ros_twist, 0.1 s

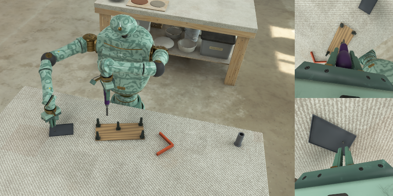R 596 -316 55, -1 -4 -100, 88 -47 0, 8. L 522 14 310, 0 -1 -100, -82 -57 0, 35. Base. Camera 1794 445 1441, -76 -12 -65, -21 98 7

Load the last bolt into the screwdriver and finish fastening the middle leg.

right_twist: {linear: {x: 0.006, y: -0.004, z: 0.006}, angular: {x: 0.12, y: -0.09, z: 0.01}}
right_gripper: {position: 0.009}
left_twist: {linear: {x: 0.000, y: 0.000, z: 0.000}, angular: {x: 0.00, y: 0.00, z: 0.00}}
left_gripper: {position: 0.025}
cmd_vel: {linear: {x: 0.000, y: 0.000}, angular: {z: 0.00}}
